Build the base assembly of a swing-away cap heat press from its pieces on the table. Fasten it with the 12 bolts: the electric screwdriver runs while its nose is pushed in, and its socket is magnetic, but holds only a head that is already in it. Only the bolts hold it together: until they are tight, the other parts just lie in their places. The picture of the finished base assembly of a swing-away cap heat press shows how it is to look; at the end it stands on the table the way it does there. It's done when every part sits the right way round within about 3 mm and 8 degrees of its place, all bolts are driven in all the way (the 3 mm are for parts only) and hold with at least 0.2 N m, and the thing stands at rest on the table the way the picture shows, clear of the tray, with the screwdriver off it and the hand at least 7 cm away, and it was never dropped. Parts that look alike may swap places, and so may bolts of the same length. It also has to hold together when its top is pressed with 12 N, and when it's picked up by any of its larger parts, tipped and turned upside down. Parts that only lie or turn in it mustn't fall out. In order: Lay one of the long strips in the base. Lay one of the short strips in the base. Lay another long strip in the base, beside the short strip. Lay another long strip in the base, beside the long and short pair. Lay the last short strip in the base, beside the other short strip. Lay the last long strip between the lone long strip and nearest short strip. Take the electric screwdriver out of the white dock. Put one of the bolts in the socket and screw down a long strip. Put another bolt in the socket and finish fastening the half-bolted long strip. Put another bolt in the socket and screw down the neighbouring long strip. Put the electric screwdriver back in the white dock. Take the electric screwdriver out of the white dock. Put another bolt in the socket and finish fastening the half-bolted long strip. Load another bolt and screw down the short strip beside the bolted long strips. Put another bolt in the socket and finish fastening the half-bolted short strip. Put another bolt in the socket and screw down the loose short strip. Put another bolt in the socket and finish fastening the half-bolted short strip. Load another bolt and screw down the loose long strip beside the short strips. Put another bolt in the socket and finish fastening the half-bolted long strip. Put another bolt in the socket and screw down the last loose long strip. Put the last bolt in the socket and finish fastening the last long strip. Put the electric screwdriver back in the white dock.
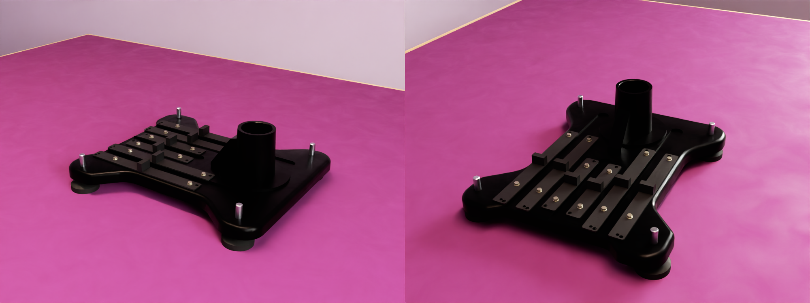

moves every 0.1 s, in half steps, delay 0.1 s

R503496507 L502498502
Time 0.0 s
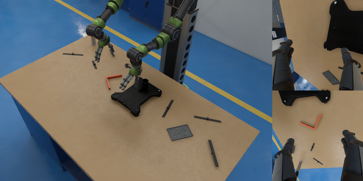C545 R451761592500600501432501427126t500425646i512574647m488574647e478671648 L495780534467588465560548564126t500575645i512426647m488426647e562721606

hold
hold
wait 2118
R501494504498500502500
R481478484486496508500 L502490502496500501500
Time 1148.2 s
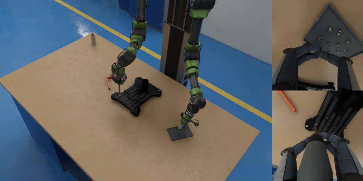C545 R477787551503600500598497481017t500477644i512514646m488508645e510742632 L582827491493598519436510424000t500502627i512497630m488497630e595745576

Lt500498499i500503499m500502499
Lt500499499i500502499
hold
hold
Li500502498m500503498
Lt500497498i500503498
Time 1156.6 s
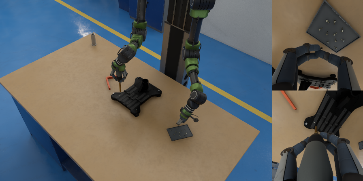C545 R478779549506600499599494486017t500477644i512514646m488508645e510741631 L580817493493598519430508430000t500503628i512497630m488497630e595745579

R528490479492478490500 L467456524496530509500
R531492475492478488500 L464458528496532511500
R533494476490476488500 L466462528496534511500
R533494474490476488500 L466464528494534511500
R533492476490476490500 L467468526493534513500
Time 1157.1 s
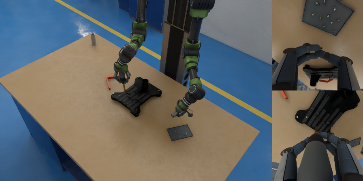C545 R485778544515599494599485503017t500477644i512514646m488508645e510741630 L572807498490598518415501448000t500503628i512497630m488497630e595744583

R533490476490478490500 L469470525493532515500
R531488477490478488500 L471474523491532515500
R529486477490478488500 L472478521491530515500
R528486479490480490500 L470482521491530515500
R528488479490480490500 L470486519491530515500
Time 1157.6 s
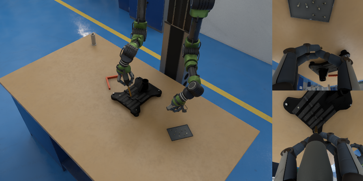C545 R493777538525596491595478522017t500477644i512514646m488508645e510741629 L565802503484598515405489471000t500503628i512497630m488497630e596744586

R528490479492480490500 L472488519489532516500
R529490477492480490500 L474490519489532516500
R529490477490480490500 L474490517488530518500
R531492477490478490500 L472492517488530518500
R530492479490478490500 L472492519488530518500
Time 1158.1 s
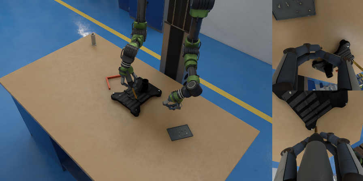C545 R499775532533594488589473538017t500477644i512514646m488508645e510741628 L559799506475596511403475495000t500503628i512497630m488497630e596744587

R531490477490478490500 L472494521488530518500
R531488477490478490500 L472496521488530520500
R531484477490478490500 L472498521488530522500
R533484478490476490500 L470500521487528524500
R533484478490476488500 L470500521487526526500
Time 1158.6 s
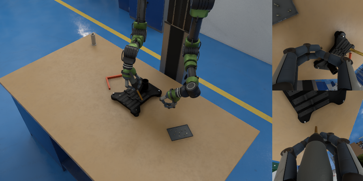C545 R506773527543590488578470554017t500477644i512514646m488508645e510740626 L552799510463592510410462520000t500503628i512497630m488497630e596744587

R531484475490478488500 L470504519485526528500
R529486477490480490500 L468508518485524528500
R528490479489482492500 L468514516484522530500
R527498485491484492500 L466518516484520532500
R527506487493488495500 L466524516481518533500
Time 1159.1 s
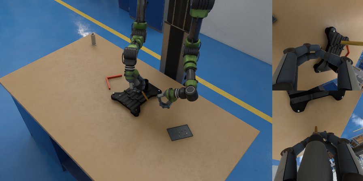C545 R513771521551585490566469568017t500477644i512514646m488508645e510739622 L544801514446584508425448541000t500503628i512497630m488497630e596744586

R524514490497492495500 L464530516480516533500
R520520494 L465534514480512533500
R516520499 L467534514480510529500
R512516500 L473528513483506523500
L484516509489504514500
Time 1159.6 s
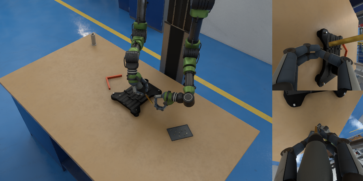C545 R518775519554584491562468572017t500477644i512514646m488508645e510738621 L536807516428569503444439557000t500503628i512497630m488497630e596744583

hold
R499498504498500502500
hold
hold
hold
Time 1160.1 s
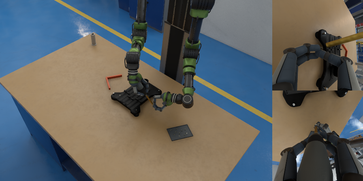C545 R519776519554584490562469572017t500477644i512514646m488508645e511739622 L535809517425566502448439559000t500503628i512497630m488497630e596745582

hold
hold
hold
hold
hold
hold
hold
hold
R502496502
hold
hold
hold
hold
hold
hold
hold
hold
hold
hold
hold
hold
hold
hold
hold
hold
hold
hold
hold
hold
hold
hold
hold
hold
hold
hold
hold
hold
hold
hold
hold
hold
hold
hold
Ri500477489
hold
hold
hold
hold
hold
hold
hold
hold
hold
hold
hold
hold
hold
hold
hold
hold
hold
hold
hold
hold
hold
hold
hold
hold
Rm500488494
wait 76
R499498504
R499502506498496500500
R499504508496494501500
R499506508496492501500
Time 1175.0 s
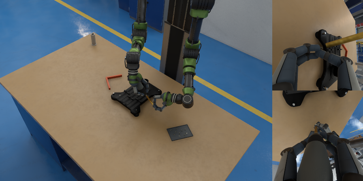C545 R519776519554584490561469573017t500477644i512514646m488508645e511739622 L535809517425566502448439559000t500503628i512497630m488497630e596745582

R500506508496492501500
R499506508496492501500
R499506508496494501500
R501504506496496501500
hold
